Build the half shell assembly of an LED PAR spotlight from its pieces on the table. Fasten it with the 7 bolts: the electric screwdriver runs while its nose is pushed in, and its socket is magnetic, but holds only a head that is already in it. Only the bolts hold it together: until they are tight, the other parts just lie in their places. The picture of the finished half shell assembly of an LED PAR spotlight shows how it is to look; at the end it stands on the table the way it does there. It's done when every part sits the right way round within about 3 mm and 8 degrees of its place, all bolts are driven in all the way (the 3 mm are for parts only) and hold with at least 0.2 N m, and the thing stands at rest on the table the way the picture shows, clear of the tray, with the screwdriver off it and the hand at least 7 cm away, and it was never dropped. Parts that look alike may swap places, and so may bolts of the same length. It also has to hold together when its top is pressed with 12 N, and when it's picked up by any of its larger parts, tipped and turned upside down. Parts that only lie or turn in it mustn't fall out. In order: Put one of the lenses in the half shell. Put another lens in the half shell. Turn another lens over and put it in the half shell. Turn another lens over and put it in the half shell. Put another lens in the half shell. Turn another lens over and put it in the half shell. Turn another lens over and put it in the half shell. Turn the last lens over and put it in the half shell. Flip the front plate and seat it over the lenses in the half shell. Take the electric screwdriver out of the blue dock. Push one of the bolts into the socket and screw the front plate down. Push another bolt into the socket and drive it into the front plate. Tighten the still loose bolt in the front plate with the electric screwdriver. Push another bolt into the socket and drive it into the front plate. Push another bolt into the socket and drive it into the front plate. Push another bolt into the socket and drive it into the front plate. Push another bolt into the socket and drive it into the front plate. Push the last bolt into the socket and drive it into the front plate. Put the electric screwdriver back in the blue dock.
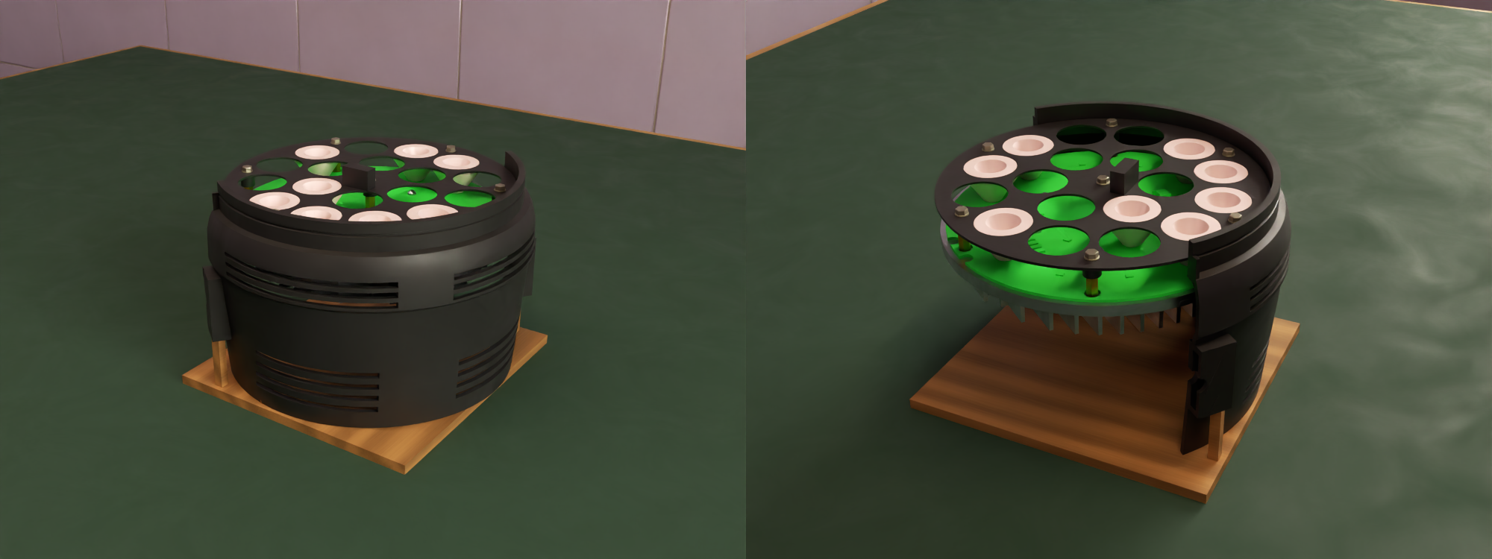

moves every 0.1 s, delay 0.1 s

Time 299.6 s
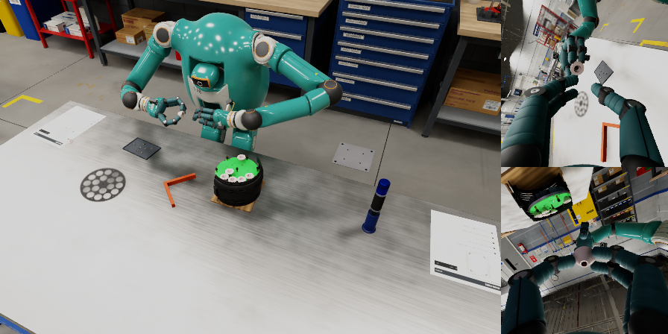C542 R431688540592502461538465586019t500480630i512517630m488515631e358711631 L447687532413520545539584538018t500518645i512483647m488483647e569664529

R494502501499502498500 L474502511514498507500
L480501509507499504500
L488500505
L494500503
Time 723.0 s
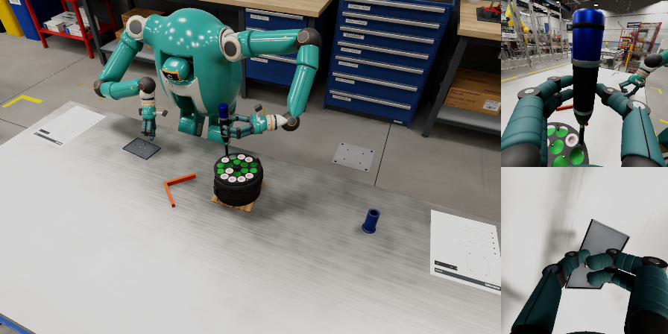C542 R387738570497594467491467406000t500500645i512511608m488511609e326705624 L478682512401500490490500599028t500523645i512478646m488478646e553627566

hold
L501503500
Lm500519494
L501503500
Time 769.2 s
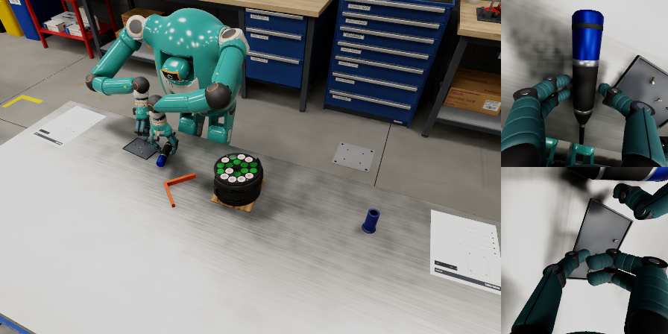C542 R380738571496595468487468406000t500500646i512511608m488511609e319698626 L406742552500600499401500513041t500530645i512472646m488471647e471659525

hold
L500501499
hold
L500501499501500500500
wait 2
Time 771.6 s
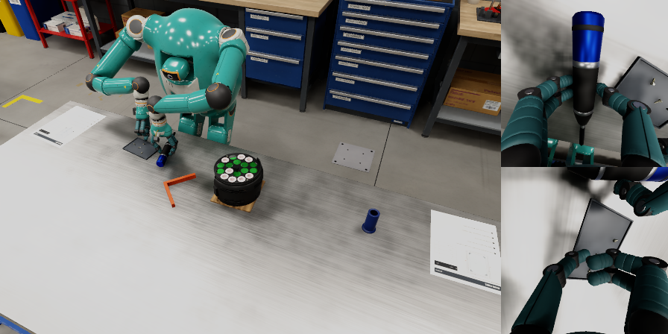C542 R380738571496595468487468406000t500500646i512511608m488511609e319698626 L406742551500600499401500513030t500523645i512476646m488477647e471659525

Lt500475489i500519493m500520493
Lt500475489i500520493m500521492
hold
hold
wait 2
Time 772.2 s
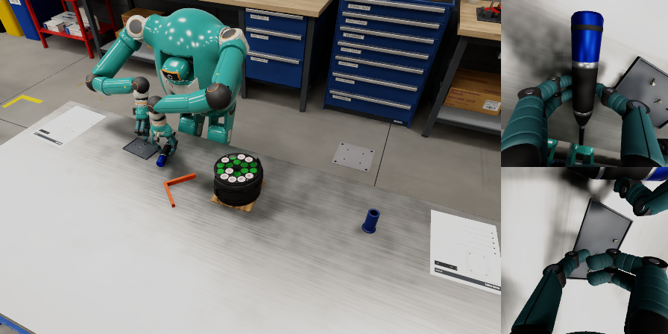C542 R380738571496595468487468406000t500500646i512511608m488511609e319698626 L406742551499600499401500513028t500522645i512477646m488477646e471659525

hold
Lt500476490
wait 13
L500496500
L501491500500499499500
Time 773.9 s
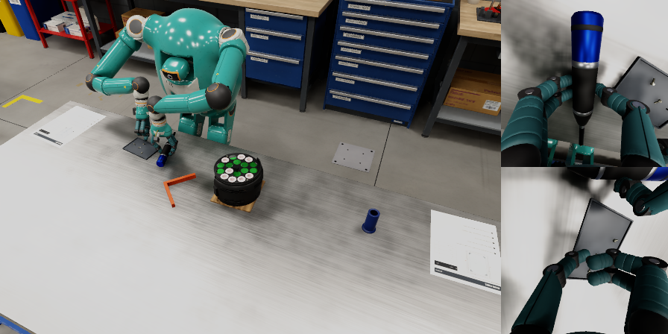C542 R380738571496595468487468406000t500500646i512511608m488511609e319698626 L406742551500600499401500513028t500522645i512477646m488477646e471659525

L504482501501496498500
L509475502503492497500
L520471503505484495500
L529470505508477492500
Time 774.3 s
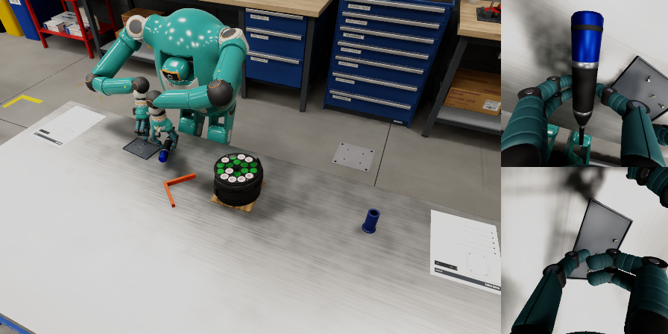C542 R380738571496595468487468406000t500500646i512511608m488511609e319698626 L409734552503600502400503504028t500522645i512477646m488477646e473655524

L536470505510471489500
L539471506511467487500
L539473506511466486500
L537476506511466485500e532485502
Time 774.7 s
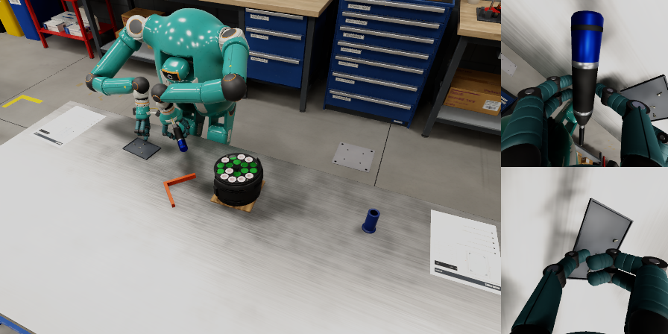C542 R380738571496595468487468406000t500500646i512511608m488511609e319698626 L427720555515596524413524457028t500522645i512477646m488477646e489648523

L533477506511466485500
L531477506511466485500
L529478506511466485500
L527478505512466484500
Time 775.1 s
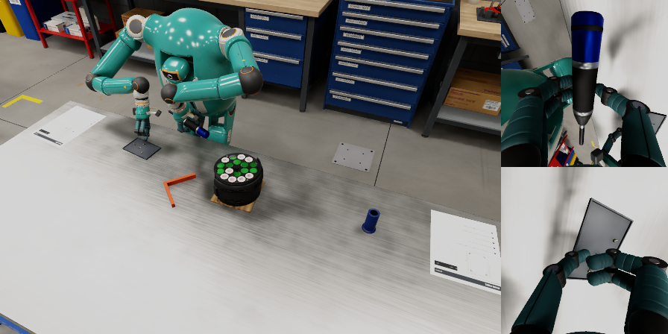C542 R380738571496595468487468406000t500500646i512511608m488511609e319698626 L440711559516587547451548427028t500522645i512477646m488477646e503642526

L523477504512467484500
L521477502512467484500
L519478501513468485500
L518478499513468485500
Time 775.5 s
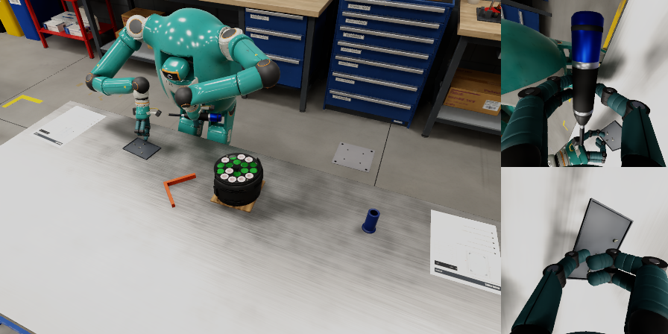C542 R380738571496595468487468406000t500500646i512511608m488511609e319698626 L450701561506573568502568426028t500523645i512477646m488477646e517638531

L516478496514468484500
L515479493515468484500
L513480490516468485500
L512480487516469486500
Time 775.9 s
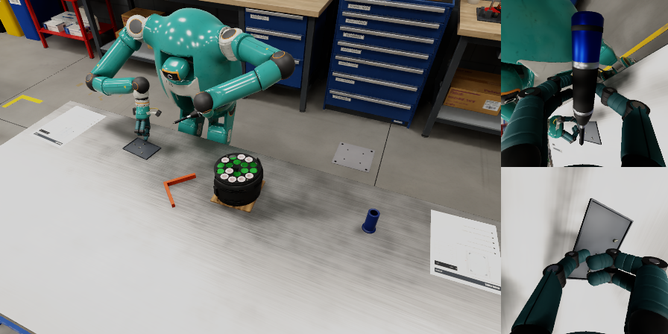C542 R380738571496595468487468406000t500500646i512511608m488511609e319698626 L455693559488560579544575450028t500523645i512477646m488477646e527635536

L511481484517469486500m500520493
L512481481518469487500
L512483476519470488500
L512483472519470489500
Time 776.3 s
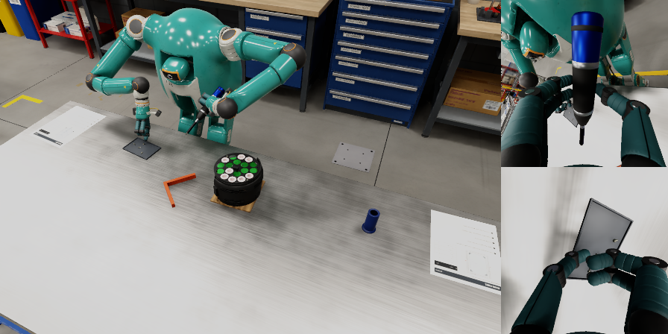C542 R380738571496595468487468406000t500500646i512511608m488511609e319698626 L460684550457542580573568504028t500523645i512477646m488477646e539631547

L513484469520470490500
L515485466521470491500
L517486462522470493500
L520487458522471495500
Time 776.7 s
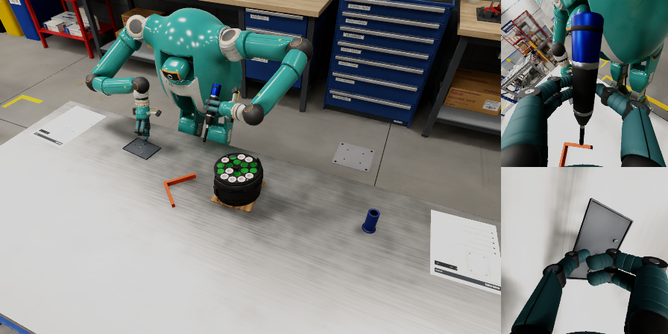C542 R380738571496595468487468406000t500500646i512511608m488511609e319698626 L466677535428526564567549555028t500523645i512477646m488477646e545629554

L523489456522472497500
L524491455522473499500
L526494455521474501500i500520492
L527496456519476502500
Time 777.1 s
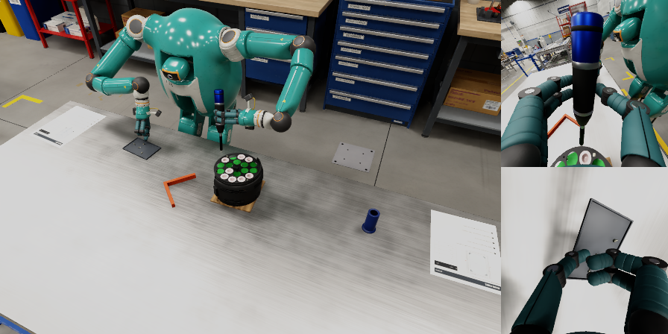C542 R380738571496595468487468406000t500500646i512511608m488511609e319698626 L476673515407511536538523590028t500523645i512477646m488477646e547630557

L527500458517479503500e498504496
Re500501499 L524504462515482504500i500520493
L518506471511486503500
L511514481508491502500
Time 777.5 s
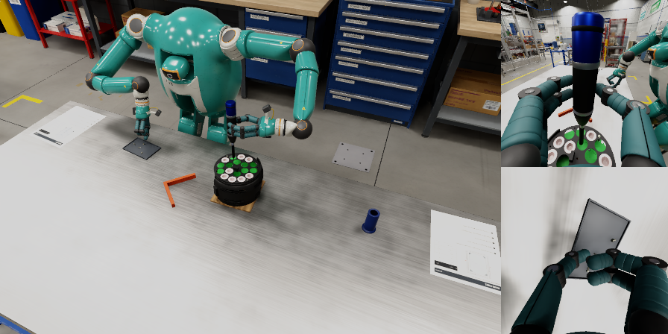C542 R380739571497595468487468406000t500500646i512511608m488511609e319697626 L486674499401502513513504599028t500523645i512477646m488477646e547631556

L506504490502495502500
L501508497
hold
hold
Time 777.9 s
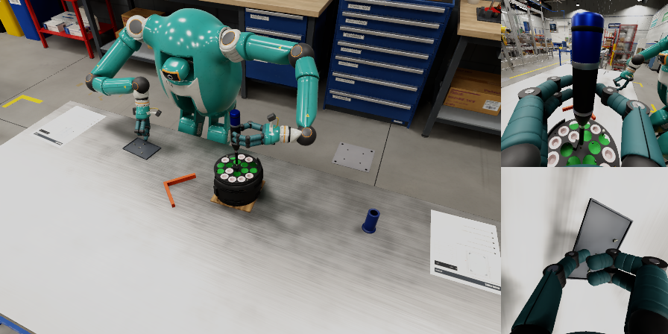C542 R380738571496595468487468406000t500500646i512511608m488511609e319698625 L488677495400500507507500600028t500523645i512477646m488477646e546635553

hold
hold
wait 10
L501503501
L501507501
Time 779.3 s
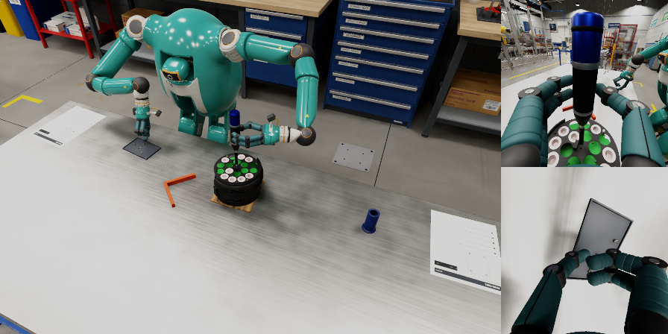C542 R380738571496595468487468406000t500500646i512511608m488511609e319698626 L488677495400500507507501600028t500523645i512477646m488477646e546635553

L501506500
L500502500
hold
hold
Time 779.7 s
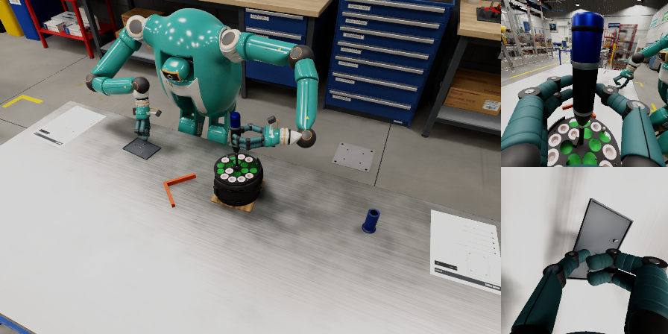C542 R380738571496595468487468406000t500500646i512511608m488511609e319698626 L488679496400500507507501600028t500523645i512477646m488477646e546636553

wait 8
Lt500476490
Li500520492
L500500500
L500501500
L500501499
L500501499
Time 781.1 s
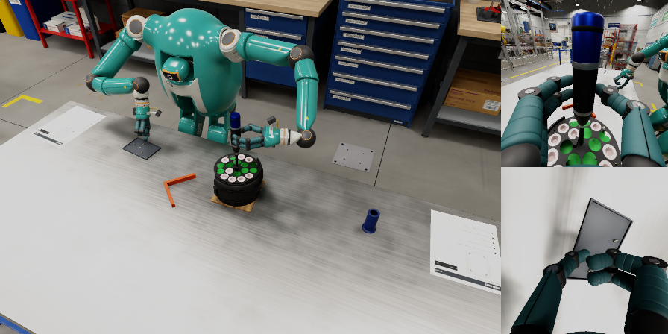C542 R380738571496595468487468406000t500500646i512511608m488511609e319698626 L488680496400500507507501600028t500523645i512477646m488477646e545637552

L500501500
L500501501
hold
L500501500
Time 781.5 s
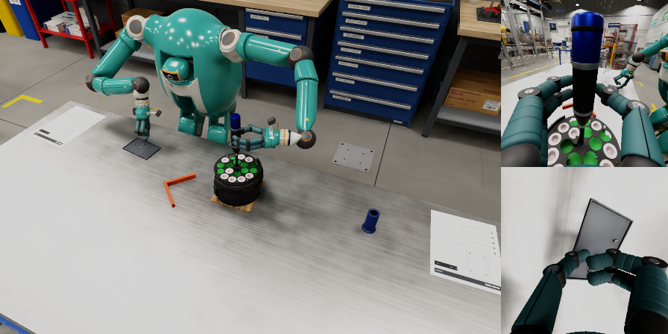C542 R380738571496595468487468406000t500500646i512511608m488511609e319698626 L488681495400500507507500600028t500523645i512477646m488477646e545637552

L500501500
L500501500
hold
L500499500
hold
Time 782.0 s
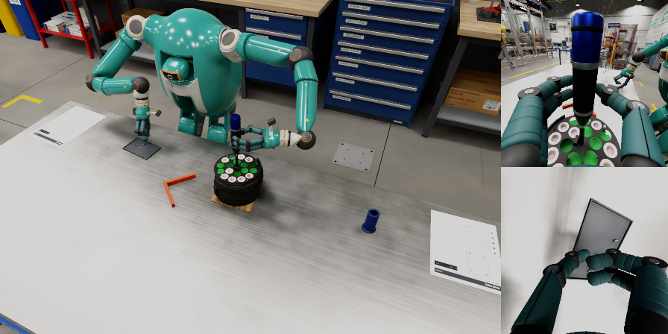C542 R380738571496595468487468406000t500500646i512511608m488511609e319698626 L488681495400500507507500600028t500523645i512477646m488477646e545637552

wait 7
L500501500
L500503500
L500505500
L500506500
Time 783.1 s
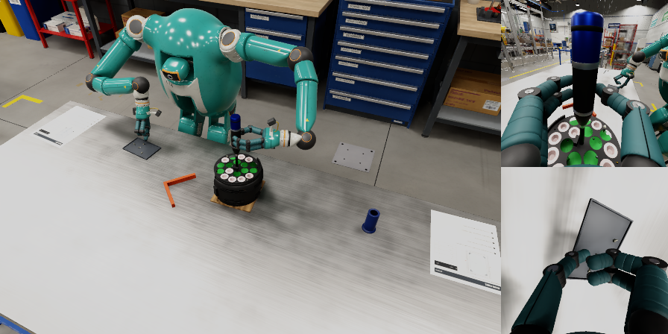C542 R380738571496595468487468406000t500500646i512511608m488511609e319698626 L488681495400500507507501600028t500523645i512477646m488477646e545638552

L500504500
hold
hold
L500504500
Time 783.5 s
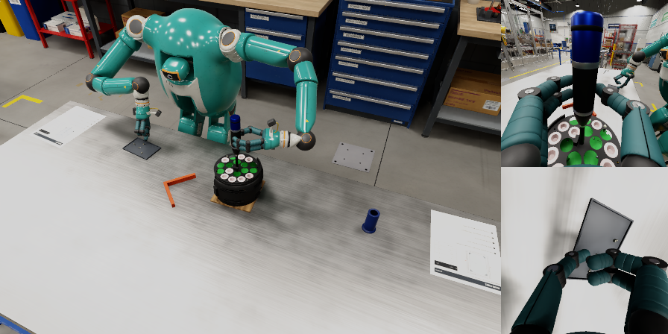C542 R380738571496595468487468406000t500500646i512511608m488511609e319698626 L488682495400499507507501600028t500523645i512477646m488477646e545638551

hold
hold
L501503500
hold
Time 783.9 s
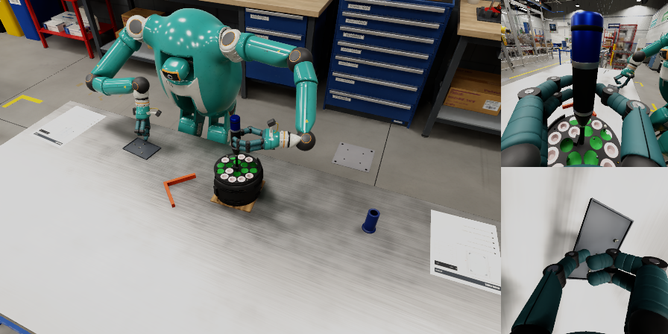C542 R380738571496595468487468406000t500500646i512511608m488511609e319698626 L488682495400499507507501600028t500523645i512477646m488477646e545638551

L501504500
hold
hold
hold
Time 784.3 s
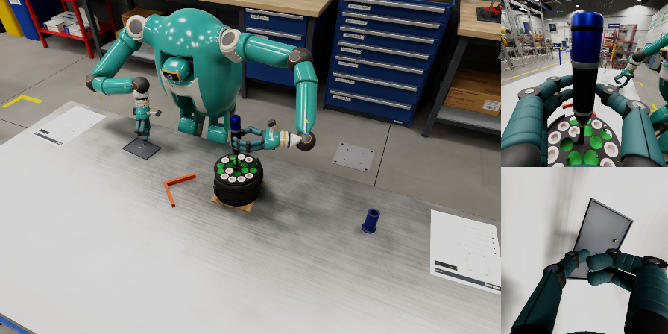C542 R380738571496595468487468406000t500500646i512511608m488511609e319698626 L488682495400499507507501600028t500523645i512477646m488477646e545638551

hold
L500504500
hold
hold
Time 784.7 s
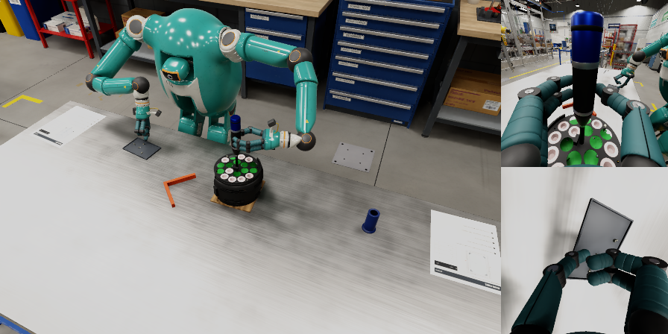C542 R380738571496595468487468406000t500500646i512511608m488511609e319698626 L488682495400499507507501600028t500523645i512477646m488477646e545639551

hold
L500504500
hold
hold
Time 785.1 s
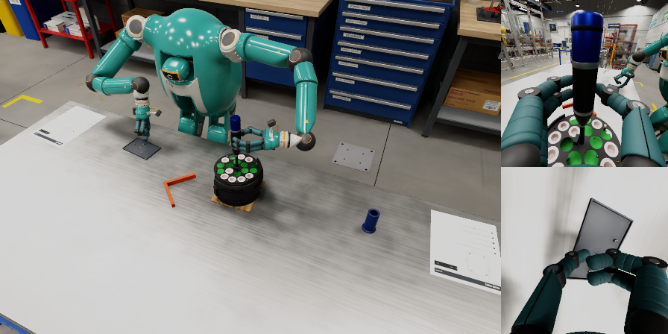C542 R380738571496595468487468406000t500500646i512511608m488511609e319698626 L488682495400499507507501600028t500523645i512477646m488477646e545639551

hold
L501505500
hold
L500504500
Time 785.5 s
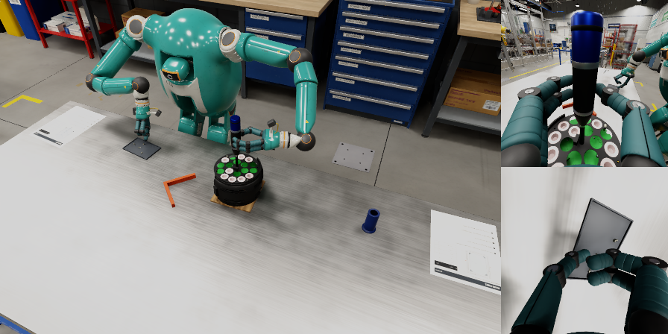C542 R380738571496595468487468406000t500500646i512511608m488511609e319698626 L488683495400499507507501600028t500523645i512477646m488477646e545639551

hold
hold
hold
L501504500
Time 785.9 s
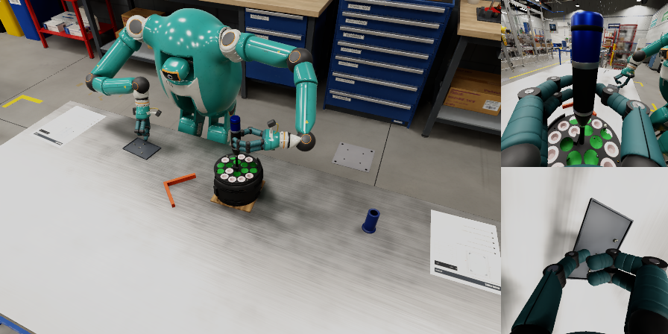C542 R380738571496595468487468406000t500500646i512511608m488511609e319698626 L488683495400499507507501600028t500523645i512477646m488477646e545639551

hold
L500505500
L500505501501500500500i500517495m500517495
Lt500473488
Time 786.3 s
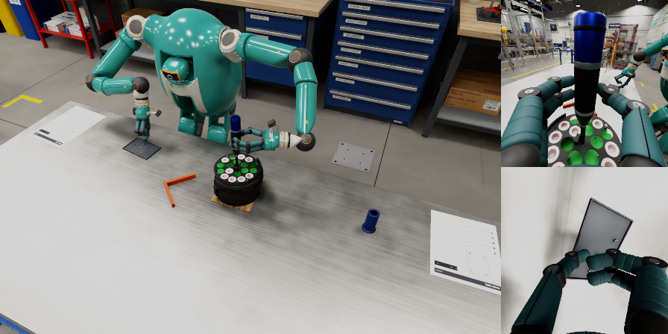C542 R380738571496595468487468406000t500500646i512511608m488511609e319698626 L488683495400499507507501600028t500524646i512479645m488479645e545639551

Lt500474489i500519493m500518494
Lm500519494
Lt500475490
hold
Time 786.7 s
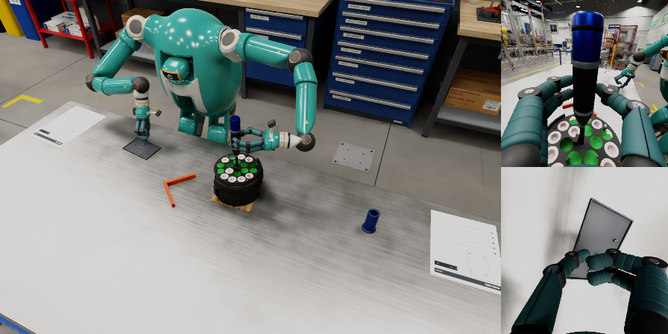C542 R380738571496595468487468406000t500500646i512511608m488511609e319698626 L488683495400499507507501600028t500523645i512477646m488478646e545639551

hold
hold
hold
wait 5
Le518529518
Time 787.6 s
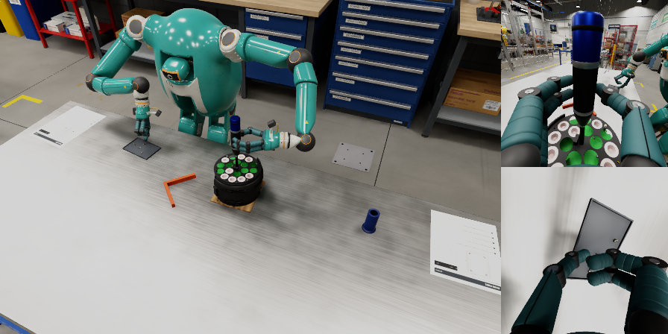C542 R380738571496595468487468406000t500500646i512511608m488511609e319698626 L488683495400499507507501600028t500523645i512477646m488478646e545639551

Re500500500
Lt500474489i500519494m500520493
hold
hold
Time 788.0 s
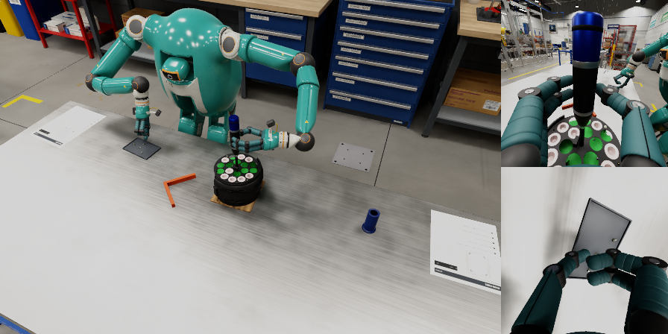C542 R380738571496595468487468406000t500500646i512511608m488511609e319698626 L488683495400499507507501600028t500523645i512478646m488478646e549646556

Li500518494
Lt500473488i500516495m500518495
Li500518494
Lm500520494
